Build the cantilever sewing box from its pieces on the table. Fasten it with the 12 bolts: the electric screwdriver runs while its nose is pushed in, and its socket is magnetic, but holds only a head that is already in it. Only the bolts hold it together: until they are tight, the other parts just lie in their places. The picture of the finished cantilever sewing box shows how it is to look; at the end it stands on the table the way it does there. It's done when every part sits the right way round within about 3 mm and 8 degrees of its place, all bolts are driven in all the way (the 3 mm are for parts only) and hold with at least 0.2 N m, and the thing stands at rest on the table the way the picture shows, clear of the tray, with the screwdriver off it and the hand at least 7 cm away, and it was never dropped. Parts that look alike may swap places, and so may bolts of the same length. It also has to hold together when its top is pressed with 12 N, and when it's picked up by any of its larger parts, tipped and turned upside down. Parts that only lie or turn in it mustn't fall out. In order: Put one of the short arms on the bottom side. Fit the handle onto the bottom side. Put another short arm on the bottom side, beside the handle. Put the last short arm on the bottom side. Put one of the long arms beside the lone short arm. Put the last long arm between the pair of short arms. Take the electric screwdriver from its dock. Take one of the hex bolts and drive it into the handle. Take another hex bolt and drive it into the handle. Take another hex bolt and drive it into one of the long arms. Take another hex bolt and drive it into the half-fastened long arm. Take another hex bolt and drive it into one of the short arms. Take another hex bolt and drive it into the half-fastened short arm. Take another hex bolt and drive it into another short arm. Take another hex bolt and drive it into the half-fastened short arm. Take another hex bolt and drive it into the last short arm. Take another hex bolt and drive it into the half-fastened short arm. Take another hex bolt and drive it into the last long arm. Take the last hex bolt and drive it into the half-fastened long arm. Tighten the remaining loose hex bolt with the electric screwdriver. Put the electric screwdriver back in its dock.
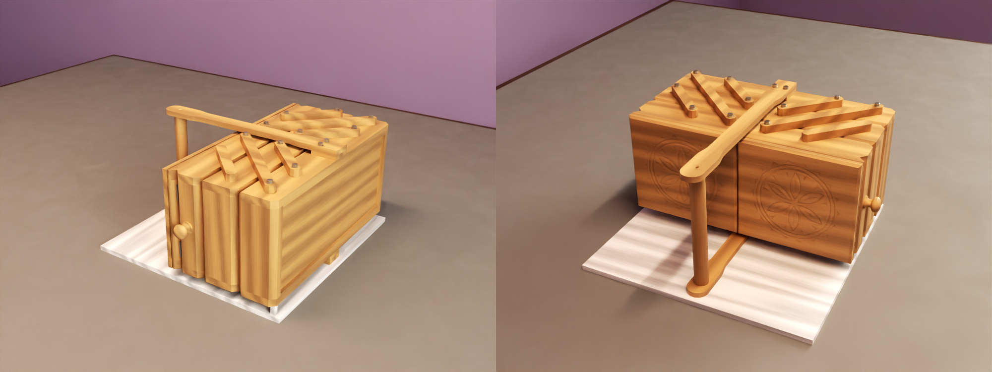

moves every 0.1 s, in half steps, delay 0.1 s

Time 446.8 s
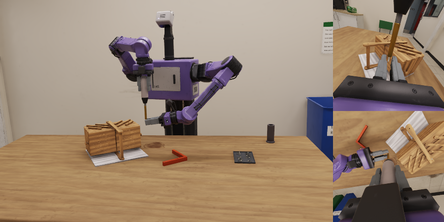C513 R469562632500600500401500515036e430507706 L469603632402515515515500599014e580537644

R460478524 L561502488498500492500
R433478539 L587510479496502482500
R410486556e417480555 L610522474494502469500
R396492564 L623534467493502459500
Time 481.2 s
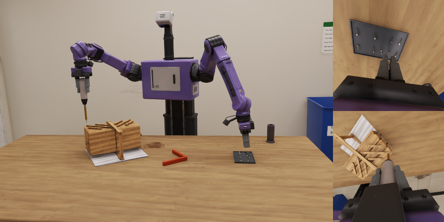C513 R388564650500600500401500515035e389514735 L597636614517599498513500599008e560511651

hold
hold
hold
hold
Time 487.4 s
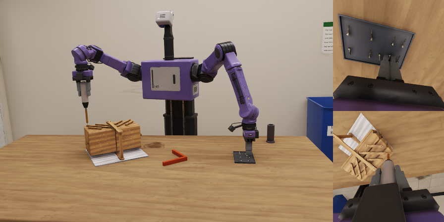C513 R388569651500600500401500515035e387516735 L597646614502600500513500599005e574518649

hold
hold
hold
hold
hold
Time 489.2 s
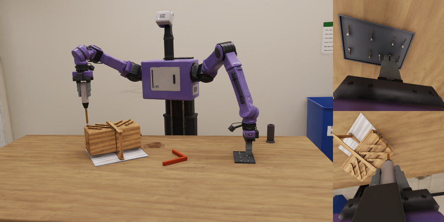C513 R388570651500600500401500515035e387516736 L597646614502600500513500599002e574518649

hold
hold
R500500500
hold
hold
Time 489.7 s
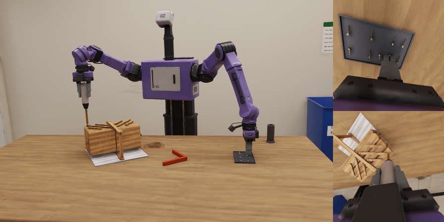C513 R388570651500600500401500515035e387516736 L597646614502600500513500599002e574518649

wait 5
R500502500 L500492500
L497480501
R500506500 L478464502502500505500
R500510500 L449452506503500515500
R498512499 L411450513503500527500
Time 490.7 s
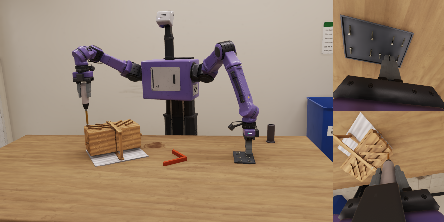C513 R388570651500600500401500515035e387516736 L596643614501600500513500599002e573516650

L382452515505500537500
R498510499 L363458514506502542500
L353462506507502545500
L349462501508502548500
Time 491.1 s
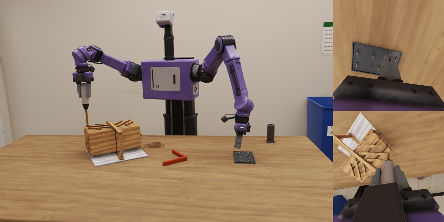C513 R388571651500600500401500515035e387517735 L580636616485599502513500599002e575509655

L349460497508500548500
L350458500508500548500
L349458504508500548500
L349458513507500549500
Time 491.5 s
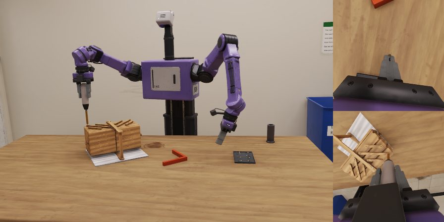C513 R388571651500600500401500515035e387517735 L556630616461592506514500599002e579508657

L350458520507500549500
L353456527507500549500
L355456532505500549500
L356454538506500547500
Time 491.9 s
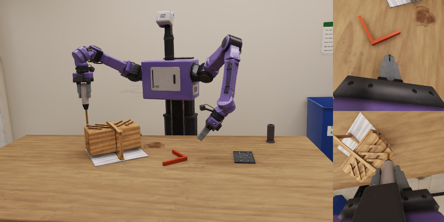C513 R388571651500600500401500515035e387517735 L533623619438578509514500599002e584511657

L357454540506500547500
L358454539508500548500
L358454534507500549500
L358454530507500549500
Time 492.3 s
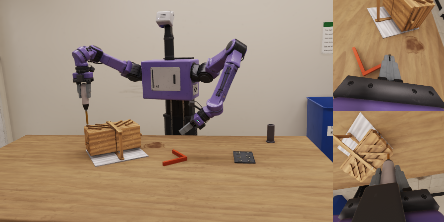C513 R388571651500600500401500515035e387517735 L510616625421560512515500599002e590518656

L359452525506500547500
L358450522506500547500
L361450520506498547500
L380458514506498542500
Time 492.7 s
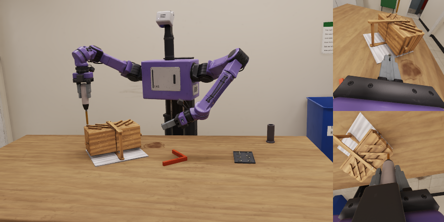C513 R388571651500600500401500515035e387517735 L487609630408537515516500599002e590530650

L407468511505498532500
L440480506504498523500
hold
L487496499
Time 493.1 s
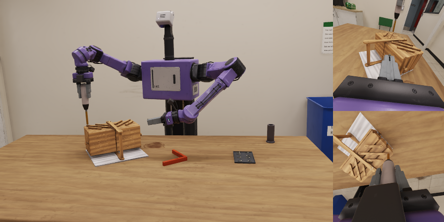C513 R388572651500600500401500515035e387517735 L469603632403517516516500599002e584541645

hold
hold
hold
hold
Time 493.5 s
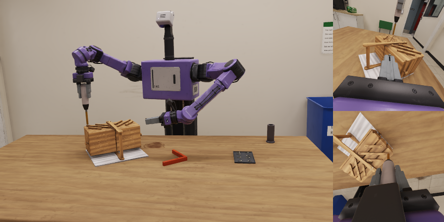C513 R388572651500600500401500515035e387517735 L469602632402515515515500599002e584542645

hold
hold
hold
hold
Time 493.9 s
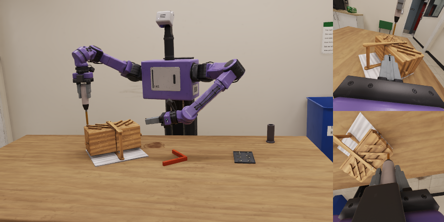C513 R388572651500600500401500515035e387517735 L469602632402515515515500599002e584542645

hold
hold
hold
hold
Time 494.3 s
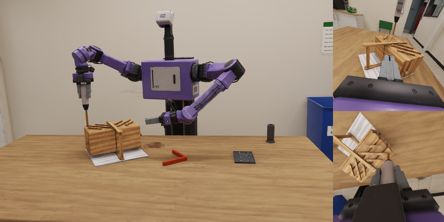C513 R388572651500600500401500515035e387517735 L468602632402515515515500599002e584542645

hold
hold
hold
hold
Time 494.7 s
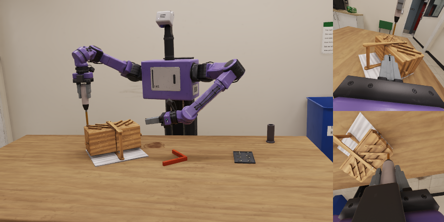C513 R388572651500600500401500515035e386517735 L468602632402515515515500599002e584542645

hold
hold
hold
hold
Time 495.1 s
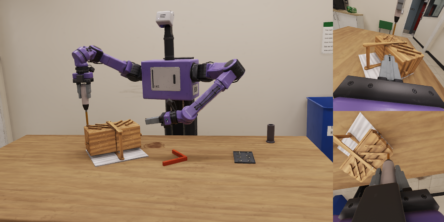C513 R388572651500600500401500515035e386517735 L468602632402515515515500599002e584542645

hold
hold
hold
hold
hold
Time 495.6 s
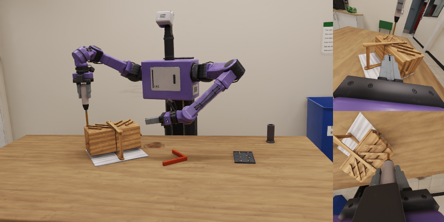C513 R388572651500600500401500515035e386517735 L468602632402515515515500599002e584542645

hold
hold
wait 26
R500502500
R500496500
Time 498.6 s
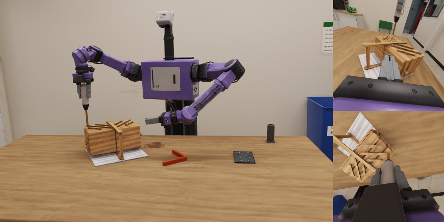C513 R388572651500600500401500515035e386517735 L468602632402515515515500599002e584542645

R500486500
R500474500
R502456501
R512426500
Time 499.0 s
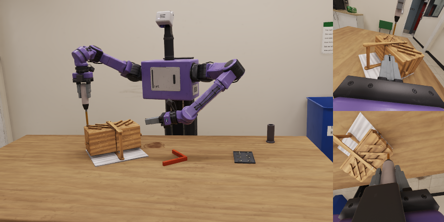C513 R388570651501600500401501515035e387516735 L468603632402516515515500599002e584542645

R527408497e525468491
R555414487
R584438475
R612464470
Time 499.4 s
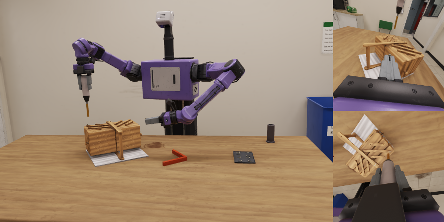C513 R393557650500600500401500515035e392510733 L468602632402516515515500599002e584542645

R628482465e547474460
R637490466
R639494467
R637496466e562482450
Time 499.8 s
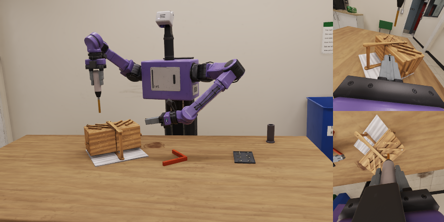C513 R410554645500600500401500515035e398507728 L468602632402515515515500599002e584542645

R638496464
R638498464
R640496465e575492446
R639496467
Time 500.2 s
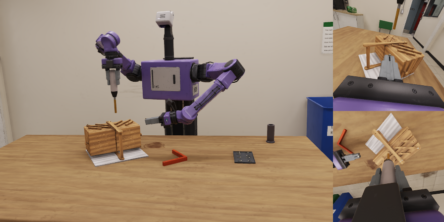C513 R432554639500600500401500515035e409504720 L468602632402516515515500599002e584542645

R639498467
R636500468
R628502470e588514452
R599506477
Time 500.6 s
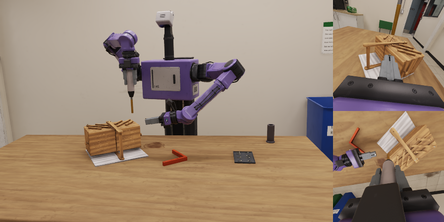C513 R455554634500600500401500515035e423503711 L468602632402515515515500599002e584542645

R566510484
R533508493
R513504498
hold
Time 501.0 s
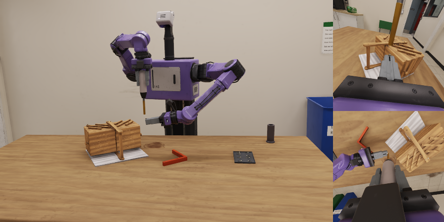C513 R468556630500600500401500515035e432506706 L469602632402515515515500599002e584542645

hold
hold
hold
hold
R499498502
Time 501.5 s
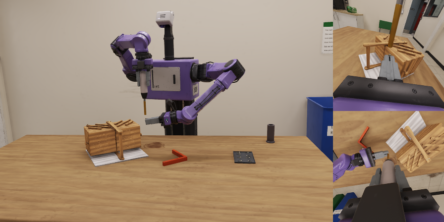C513 R469556630500600500401500515035e432506706 L468602632402515515515500599002e584542645

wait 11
R500502504
R502508508
R502512508
R501512507
